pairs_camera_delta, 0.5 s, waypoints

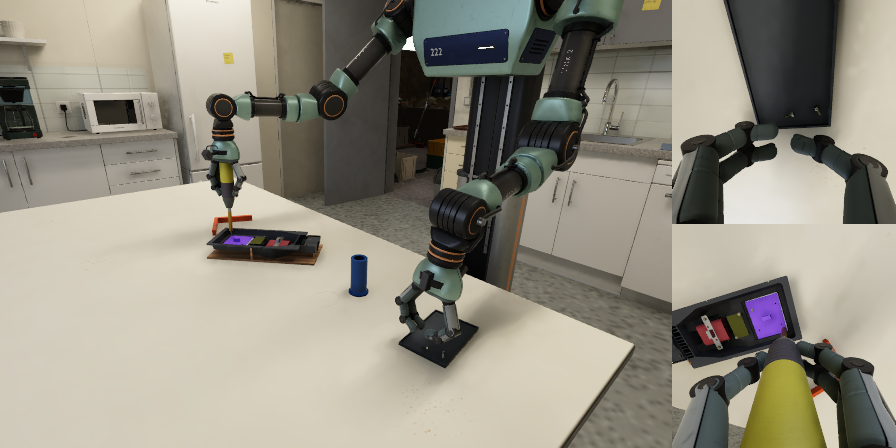R -316 -98 1080, -3 93 37, -93 -15 32, 28, tips 0 -24 146, 12 21 146, -12 21 146. L 157 201 673, -18 93 32, 61 36 -70, 12, tips 0 15 130, 12 -14 130, -12 -14 131. Base. Camera 1221, 0 -94 -35

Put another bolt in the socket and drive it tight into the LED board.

R: position x=+2 y=+3 z=-3 grip=-14 thumb thumb_x=+0 thumb_y=+24 thumb_z=-9 index index_x=+0 index_y=-20 index_z=-8 middle middle_x=+0 middle_y=-18 middle_z=-8 | L: position x=+0 y=-1 z=-1 grip=+1 thumb thumb_x=+0 thumb_y=+0 thumb_z=+0 index index_x=+0 index_y=+0 index_z=+0 middle middle_x=+0 middle_y=+0 middle_z=+0 | base forward=+0 left=+0 turn_left=+0.0
